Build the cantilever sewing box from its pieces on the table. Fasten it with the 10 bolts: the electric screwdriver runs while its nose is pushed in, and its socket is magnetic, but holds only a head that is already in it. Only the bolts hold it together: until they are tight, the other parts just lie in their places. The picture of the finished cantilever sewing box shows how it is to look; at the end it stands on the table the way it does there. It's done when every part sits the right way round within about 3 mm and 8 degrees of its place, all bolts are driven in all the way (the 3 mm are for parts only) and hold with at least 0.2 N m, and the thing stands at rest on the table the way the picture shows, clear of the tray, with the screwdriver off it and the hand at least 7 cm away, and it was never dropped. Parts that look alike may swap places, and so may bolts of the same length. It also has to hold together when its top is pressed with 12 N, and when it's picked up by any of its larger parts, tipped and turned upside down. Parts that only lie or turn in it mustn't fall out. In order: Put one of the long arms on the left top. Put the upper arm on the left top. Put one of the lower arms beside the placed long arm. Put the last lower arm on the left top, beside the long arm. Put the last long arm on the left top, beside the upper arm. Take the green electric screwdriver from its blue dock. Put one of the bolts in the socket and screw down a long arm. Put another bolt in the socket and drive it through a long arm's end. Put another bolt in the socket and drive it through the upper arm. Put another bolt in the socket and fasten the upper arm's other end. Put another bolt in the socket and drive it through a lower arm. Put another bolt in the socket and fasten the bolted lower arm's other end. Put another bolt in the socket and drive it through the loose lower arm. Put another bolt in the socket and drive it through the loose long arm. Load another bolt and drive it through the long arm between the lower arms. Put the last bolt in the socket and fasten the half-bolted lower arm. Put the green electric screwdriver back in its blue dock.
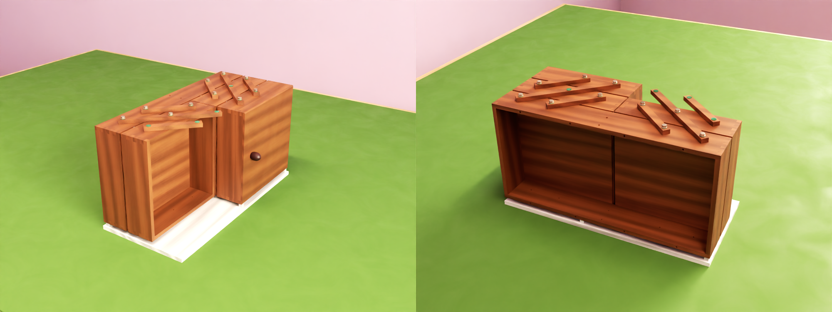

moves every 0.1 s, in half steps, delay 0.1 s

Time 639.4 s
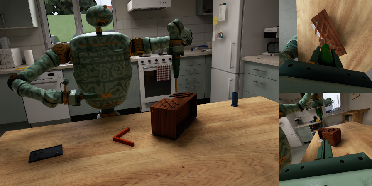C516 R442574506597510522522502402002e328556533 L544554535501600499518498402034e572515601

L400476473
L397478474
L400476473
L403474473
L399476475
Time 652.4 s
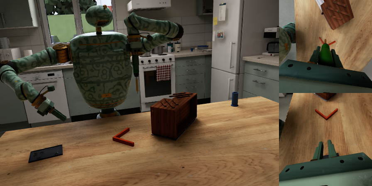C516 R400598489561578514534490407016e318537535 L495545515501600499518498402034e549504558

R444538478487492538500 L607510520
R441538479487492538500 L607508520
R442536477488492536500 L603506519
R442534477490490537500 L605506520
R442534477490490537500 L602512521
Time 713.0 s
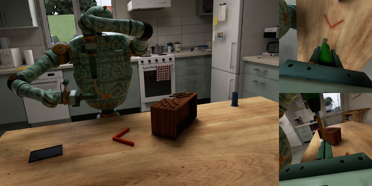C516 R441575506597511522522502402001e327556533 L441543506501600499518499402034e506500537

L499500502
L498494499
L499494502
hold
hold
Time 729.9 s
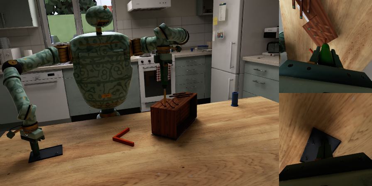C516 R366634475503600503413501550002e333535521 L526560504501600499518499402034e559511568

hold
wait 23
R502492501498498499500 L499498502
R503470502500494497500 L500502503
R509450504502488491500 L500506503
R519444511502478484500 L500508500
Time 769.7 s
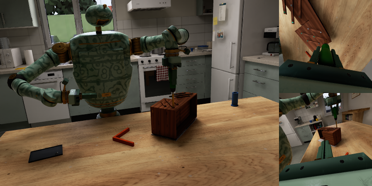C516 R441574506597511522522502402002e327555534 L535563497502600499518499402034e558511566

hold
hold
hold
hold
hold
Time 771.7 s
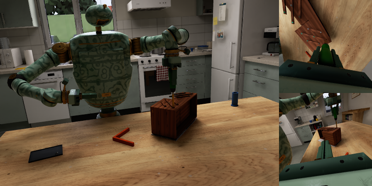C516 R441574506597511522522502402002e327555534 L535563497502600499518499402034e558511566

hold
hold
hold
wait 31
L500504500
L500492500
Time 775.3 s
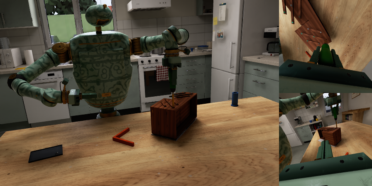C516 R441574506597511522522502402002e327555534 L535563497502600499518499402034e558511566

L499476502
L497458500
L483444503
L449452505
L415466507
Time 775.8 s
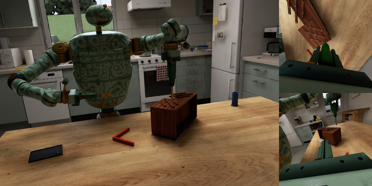C516 R441574506597511522522502402002e327555534 L533555497501600499518499402034e557507566

L397474508
L392476512
L392478515
L392476515e461496461
Re500498500 L390476513
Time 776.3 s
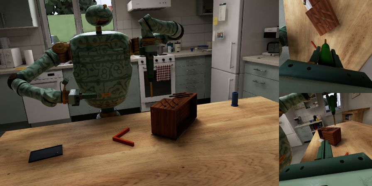C516 R441574506597511522522502402002e327555534 L506549500502600499518498402034e550503559

L392476512
L393472510
L392474512
L391474509
L393478510
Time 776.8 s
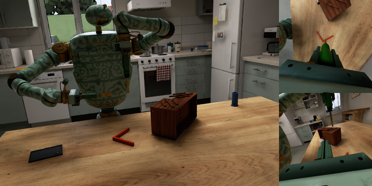C516 R441574506597511522522502402002e327555534 L478543502502600499518499402034e536500548

L393478510499500502500e423494466
L393478510
L397482511
L400484513
L420494513
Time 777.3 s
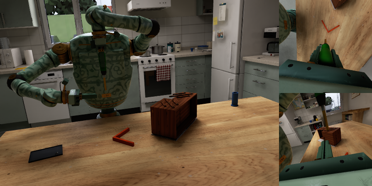C516 R441574506597511522522502402002e327556534 L450538505501600499518499402034e515497540

R500498503 L445500507
L474500501
L493498500
hold
hold
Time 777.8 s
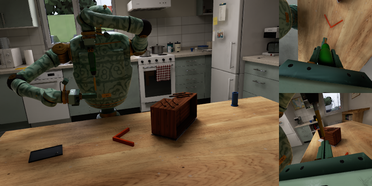C516 R441574506597511522522502402002e327556534 L440538506501600499518499402034e504496538

hold
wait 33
L499498502
L498506503
L498514503
L500516503
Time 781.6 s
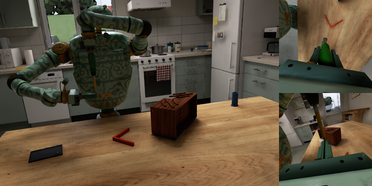C516 R441574506597511522522502402002e327556534 L440539506501600499518498402034e504496538

L502512501
L502510501
L500508503
L500510503
L500510503
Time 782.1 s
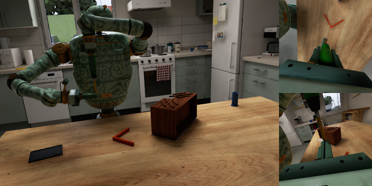C516 R441575506597512522522502402002e327556534 L440542506501600498518498402034e505499537

L502510501
hold
L499500502
L499494502
hold
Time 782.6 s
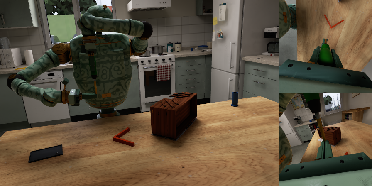C516 R441574506597512522521502402002e327555534 L440542506501600499518498402034e505499537

hold
hold
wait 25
R502498501500500500514
R502498501500500500508
hold
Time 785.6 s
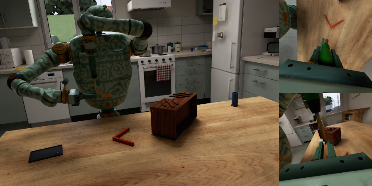C516 R441574506597511522522502402015e327556534 L440542506501600499518499402034e505499537

R486500499
R464500495499500502506
R448510486493498510500 L506492505
R445522480485498521500 L517484507
R452532474480498527500 L545486513
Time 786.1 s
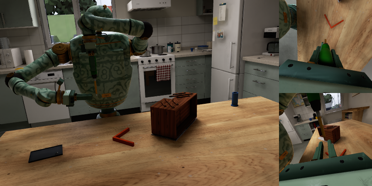C516 R433576504596517522522500403015e324553536 L441542507501600499518498402034e506499537

R462536474480496530500 L575496520
R470538473479494532500 L595506526
R472536474479494532500 L604508527
R470536473479494532500 L607508527
R467534473480494530500 L606508529e594516545
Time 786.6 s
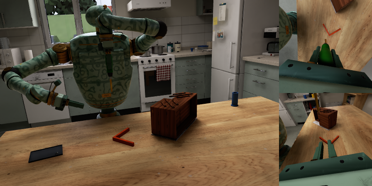C516 R424585497587545520528488405015e322546534 L462542512500600498518498402034e525499542

R467534473482492531500 L609508528
R466534475482492531500 L609508528
R466538475481492533500 L609512528
R465534474481490533500 L609512531
R465532474483490533500 L606512531
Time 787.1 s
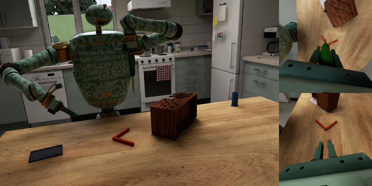C516 R415595490569570515539481410015e324540531 L490545519501600498518498402034e548503557

R465532474483490533500 L605512530
R466534475483488533500 L605510530
R465534474485488534500 L607508530
R466532475486488532500 L603512529
R463532475486486532500 L598520525
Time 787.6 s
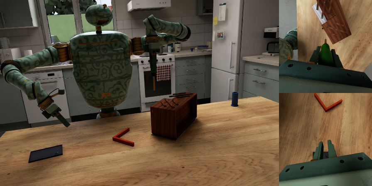C516 R405604483545589510553483417015e328536526 L517549527500600498518498402034e564507578

R463532475488486533500 L571530518
R462532474488486533500 L538540509
R462532474488486533500 L513534502
R461532476489486534500
R463540475491486533500 L499500502
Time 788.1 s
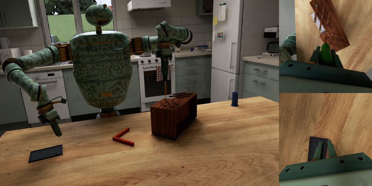C516 R396612476517599504567491426015e334533521 L530557529501600499518499402034e569512590

R468556479492486531500
R478562486495490524500
R490556493496496512500
R497536498496498505500
R499516502
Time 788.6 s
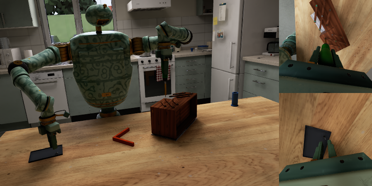C516 R390626471497600499574502433015e343536517 L530557530501600499518499402034e569512590

hold
hold
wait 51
R500500503500500500495
R506508509 L500502500
R514518518 L500506500
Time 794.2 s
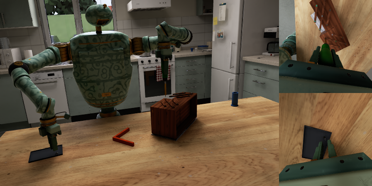C516 R390627472496600499574502433012e344537517 L530557530501600499518499402034e569512590

R513524520 L500506500
R509522514 L499504502
R504518508 L499502502
R502516504 L499502502
R502510501
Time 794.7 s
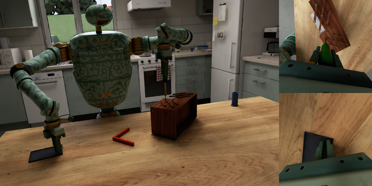C516 R392632475496600499574502433010e345540517 L530559529501600499518499402034e570513590

hold
hold
R499500502500500500490
L502498501
L502500501
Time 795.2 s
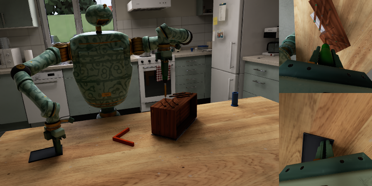C516 R393633475496600499574502433006e346541517 L530559529501600499518499402034e570513590

hold
hold
L499500502
L500502500
R498500503
R492500507
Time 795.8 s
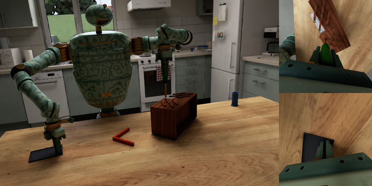C516 R393633475496600499574502433006e345541517 L530560529501600499518498402034e570513590

R490500510
R490498510
R494498508
R498498503500500500514
R499500502500500500505
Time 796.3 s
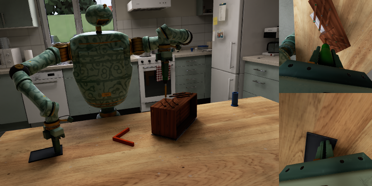C516 R391633477496600499574502433006e343540518 L530560529501600499518499402034e570513590

hold
hold
R502498501
hold
hold
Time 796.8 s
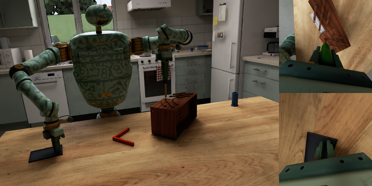C516 R391633477496600499574502433011e343541518 L530560529501600499518499402034e570513590

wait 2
R495500496
R490500493
R487498490
R487498488
R488500489
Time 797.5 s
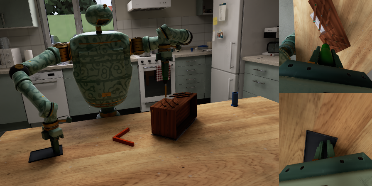C516 R389633476496600499574502433011e343540518 L530560529501600499518499402034e570513590

R492504491
hold
hold
hold
R497502500500500500489
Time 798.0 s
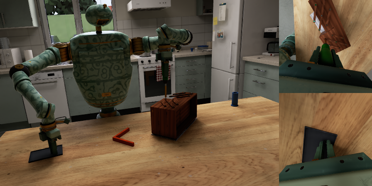C516 R388634474496600499574502433011e343541518 L530560529501600499518499402034e570513590

hold
hold
hold
hold
hold
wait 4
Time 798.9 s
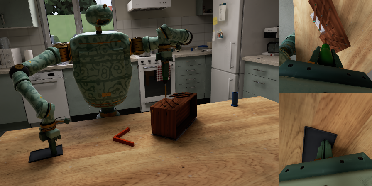C516 R388634474496600499574502433002e343541518 L530560529501600499518499402034e570513590

hold
hold
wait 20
R499500502
R500484500501502498500 L499500502
R503460502501502496500 L499504502
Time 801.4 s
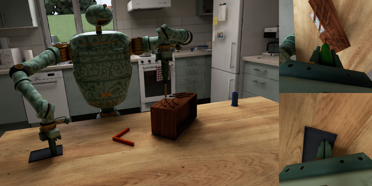C516 R388634474496600499574502433002e343541518 L530560529501600499518499402034e570513590

R514440508504506485500 L499506502
R524432518506510475500 L500508503
R532440524508514469500 L499508502
R535452526509514467500 L499510502
R538462526512514467500 L500510500
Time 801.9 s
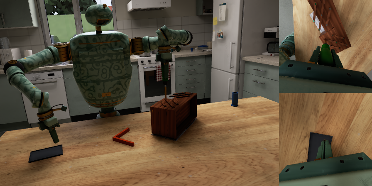C516 R393619478514599502568492427002e335536521 L530562529501600498518498402034e570514590

R541462525513514465500
R541462525513514465500
R538462526512514467500
R538462526514512468500
R538464526514512468500
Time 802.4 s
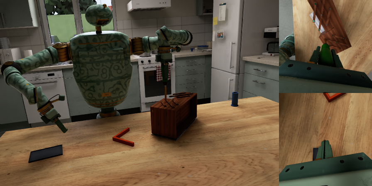C516 R403609484543590509554482418002e328537526 L530562529501600499518498402034e570514590

R538464526515512466500
R539462524517512467500
R537460525517510467500 L500506503
R537460525518510466500
R535460526518510466500
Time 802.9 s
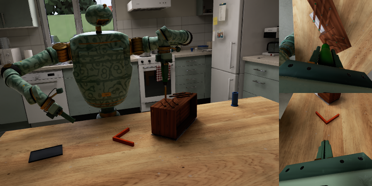C516 R413600491568572515540481410002e324541531 L530562529501600498518498402034e570514590

R535458526518508469500
R535460526518508469500 L502508501
R535460526519508467500
R534460525521506468500
R534458525521504468500 L499508502
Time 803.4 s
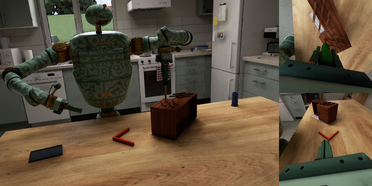C516 R422589498587546519528488405002e322546535 L530563529501600498518498402034e570515590

R535458526521504468500
R535458526521504468500
R544456525520504470500e510526503
R557456524519502471500
R560464520513502480500 L502508501
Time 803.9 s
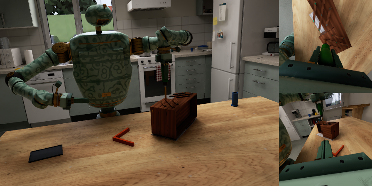C516 R432578504596517522522499403002e323553537 L530563529501600498518498402034e570515590

R552478514507502488500
R533488509504500495500
hold
hold
R500500500
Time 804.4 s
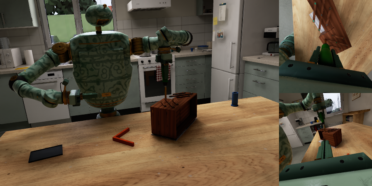C516 R441574507597508522522502403002e328558535 L530563529501600498518498402034e570515590

L499508502
hold
hold
hold
L498506499
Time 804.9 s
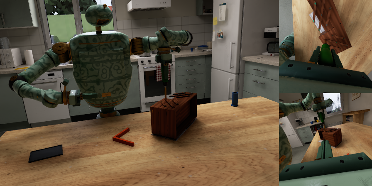C516 R442574507597509522522502403002e328558535 L530563529501600498518498402034e570515590

hold
hold
L500508503
hold
hold
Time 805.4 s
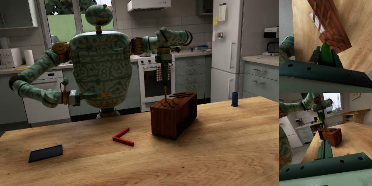C516 R442574507597509522522502403002e328558535 L530563529501600498518498402034e570515590

hold
L500506500
hold
hold
hold
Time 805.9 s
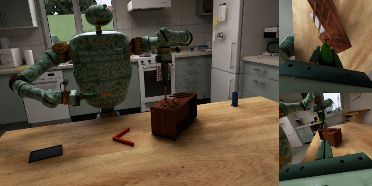C516 R442574507597509522522502403002e328558535 L530563529501600499518498402034e570515590

hold
hold
hold
hold
hold
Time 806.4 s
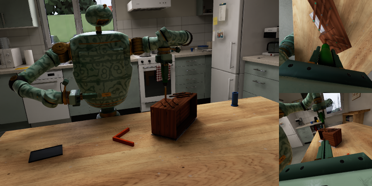C516 R441574507597509522522502403002e328558535 L530563529501600499518498402034e570515590

hold
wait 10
L500494503
L500482503
L499464502
L493446500
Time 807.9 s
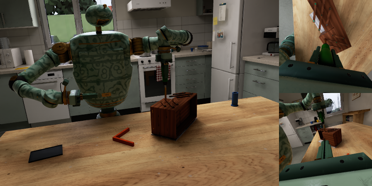C516 R442574507597509522522502403002e328558535 L530562529501600499518499402034e570514590

L462448491
L426462482
L405472474
L399476472
L396476475
